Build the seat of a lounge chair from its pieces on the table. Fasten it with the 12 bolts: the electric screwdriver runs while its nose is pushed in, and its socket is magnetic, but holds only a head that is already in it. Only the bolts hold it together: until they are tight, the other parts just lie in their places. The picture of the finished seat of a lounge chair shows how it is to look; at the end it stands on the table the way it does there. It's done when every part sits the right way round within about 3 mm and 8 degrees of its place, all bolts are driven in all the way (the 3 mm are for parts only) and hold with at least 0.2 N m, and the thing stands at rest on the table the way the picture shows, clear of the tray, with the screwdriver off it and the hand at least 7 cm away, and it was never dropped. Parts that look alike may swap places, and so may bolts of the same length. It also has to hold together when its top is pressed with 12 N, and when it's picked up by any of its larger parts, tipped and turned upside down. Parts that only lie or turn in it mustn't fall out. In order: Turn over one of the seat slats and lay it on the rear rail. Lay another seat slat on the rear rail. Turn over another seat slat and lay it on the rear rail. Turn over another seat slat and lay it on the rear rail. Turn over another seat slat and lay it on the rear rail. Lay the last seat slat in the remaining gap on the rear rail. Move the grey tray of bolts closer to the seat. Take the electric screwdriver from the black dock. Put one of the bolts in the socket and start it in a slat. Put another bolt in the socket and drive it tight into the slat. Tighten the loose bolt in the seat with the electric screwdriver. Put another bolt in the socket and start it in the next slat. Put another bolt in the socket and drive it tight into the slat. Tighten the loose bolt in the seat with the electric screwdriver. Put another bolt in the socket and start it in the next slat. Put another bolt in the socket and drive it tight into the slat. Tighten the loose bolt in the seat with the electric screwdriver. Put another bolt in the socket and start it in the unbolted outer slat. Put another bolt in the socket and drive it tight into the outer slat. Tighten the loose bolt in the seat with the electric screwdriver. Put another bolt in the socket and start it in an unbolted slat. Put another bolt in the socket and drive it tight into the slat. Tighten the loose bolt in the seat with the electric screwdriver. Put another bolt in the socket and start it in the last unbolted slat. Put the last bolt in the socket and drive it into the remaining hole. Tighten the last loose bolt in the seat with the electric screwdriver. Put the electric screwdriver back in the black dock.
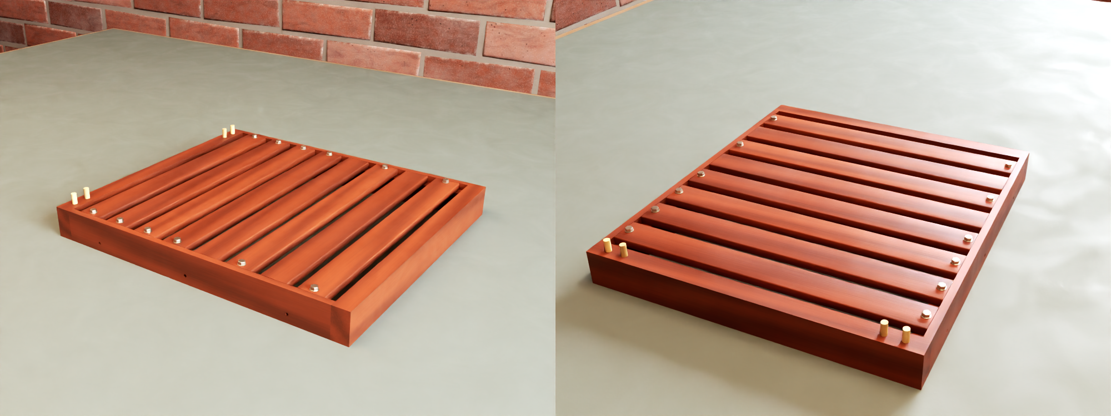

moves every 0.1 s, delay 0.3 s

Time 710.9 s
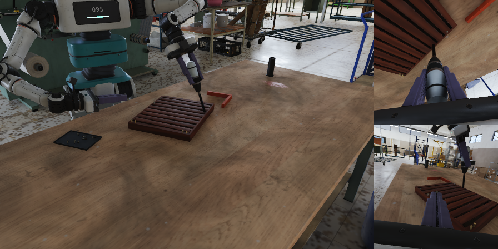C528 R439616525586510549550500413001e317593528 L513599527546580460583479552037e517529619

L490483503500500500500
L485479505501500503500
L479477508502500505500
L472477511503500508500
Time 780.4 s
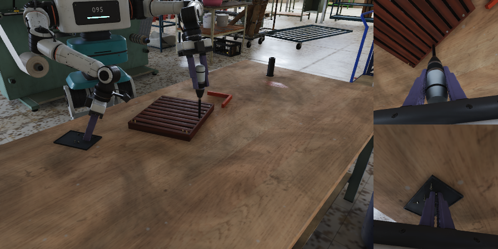C528 R409638477458591492517500402009e371555511 L518598507518594470586500551037e511535602

L500501500
R500501499501500497500 L500500500
R499501499502500492500 L500499500
R498501499502500488500 L500499500
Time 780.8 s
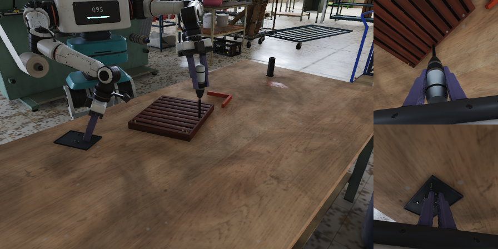C528 R409638477459591492517500401009e371555511 L518598507518594470586500551037e511535602

R497501500503500485500
R497502500503500483500
R497502500503500483500
R498502500503500484500
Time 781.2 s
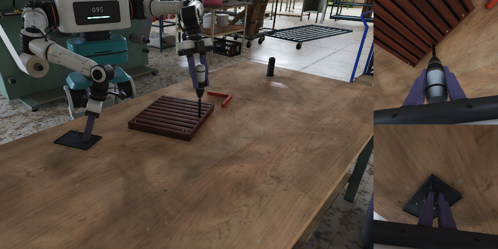C528 R408638476468595494517500402009e363555508 L518597507518594470586500550037e511534602

R499501499503500486503
R499501499502500491503
R499501500501500497503
R500500500500500500503
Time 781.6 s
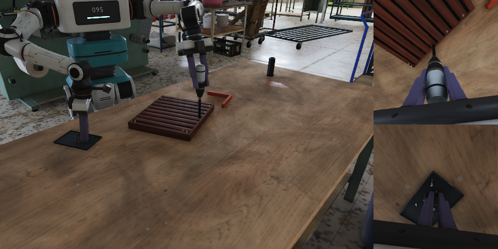C528 R407639476492600498518500402009e344555504 L518597507518594470586500550037e511534602

R501500500500500501495
R500500500
R500500500500500500500
hold
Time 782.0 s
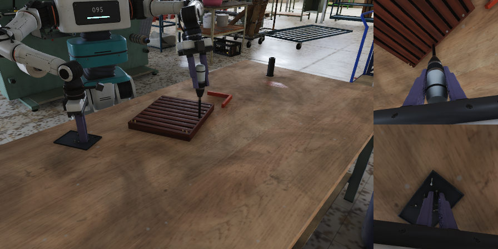C528 R407639476500600500518500402012e339555504 L518597507518594470586500551037e511534602

hold
hold
hold
hold
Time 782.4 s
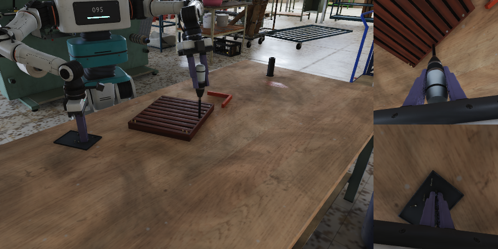C528 R407639476500600500518500402005e340555504 L518597507518594470586500551037e511534602

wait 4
R502500501
R503500501
R503500501
R502501500
R502501500500500500495
hold
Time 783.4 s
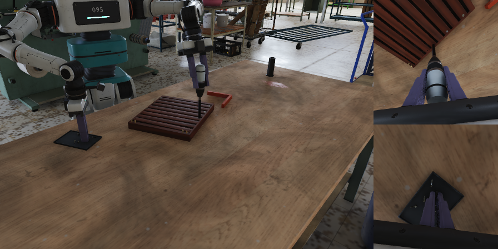C528 R408639476500600500518500402005e340555504 L518597507518594470586500551037e511534602

hold
hold
hold
hold
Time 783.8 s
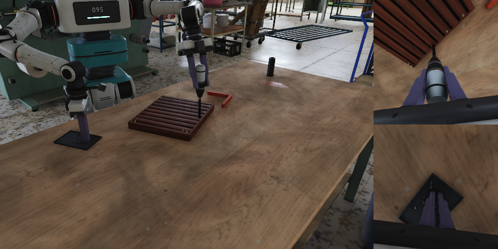C528 R408640476500600500518500402005e341556504 L518597507518594470586500551037e511534602

hold
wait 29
R500498500 L500501500
R500496500 L500502500
R501492501501500499500 L500505500
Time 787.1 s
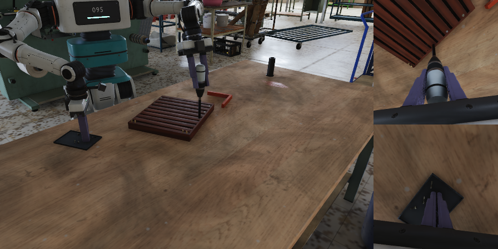C528 R409640476500600500518500402001e341556504 L518597507518594470586500551037e511534602

R502489504502499497500 L500507500
R504488507503498494500 L500506500
R506488511505498491500
R510489516507497487500 L500505500
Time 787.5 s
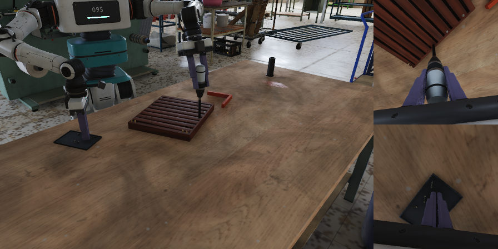C528 R409637477501600501518501402001e341555504 L518598507518594470586500551037e511535602

R512491520508496484500
R514493521509496483500 L500505500
R514493522509495482500
R514493523509495481500
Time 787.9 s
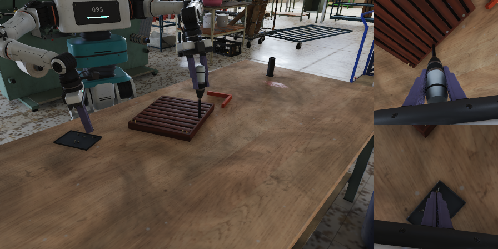C528 R412632483517598509523505403001e333555504 L518598507518594470586500551037e511535602

R513492523509496480500 L500505500
R513492522509496480500
R513492521508496480500 L500506500
R513491521508496481500
